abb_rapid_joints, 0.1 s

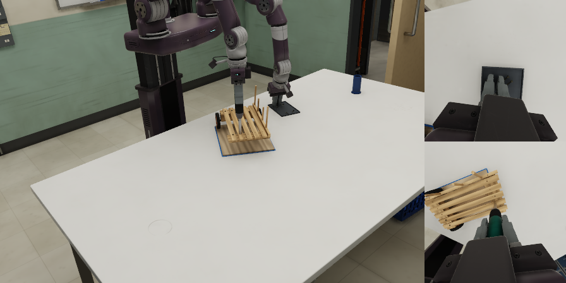R joints 3 45 16 97 1 22 -37, 466 -206 232, 0 0 -100, 56 -83 0, 31. L joints 1 81 20 73 -35 27 172, 366 251 20, -28 25 -93, 66 75 0, 10. Torso joints 872. Base. Camera 1249 -1344 794, -56 69 -47, 80 60 -8
T_ROB_R: MoveAbsJ [2.6,45.4,15.8,96.5,1.1,21.9,-37.3], vmax, fine, tool0;
T_ROB_R: g_MoveTo 30.8;
T_ROB_L: MoveAbsJ [0.8,81.4,20.2,72.6,-34.9,26.8,171.6], vmax, fine, tool0;
T_ROB_L: g_MoveTo 9.9;
Set_torso [872.4];
Set_base [0.0,0.0,0.0];

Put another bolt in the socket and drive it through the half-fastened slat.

T_ROB_R: MoveAbsJ [2.8,45.8,15.9,96.3,2.1,21.5,-38.4], vmax, fine, tool0;
T_ROB_R: g_MoveTo 21.1;
T_ROB_L: MoveAbsJ [0.7,81.4,20.2,72.6,-34.9,26.9,171.7], vmax, fine, tool0;
Set_base [-0.1,-0.2,0.0];
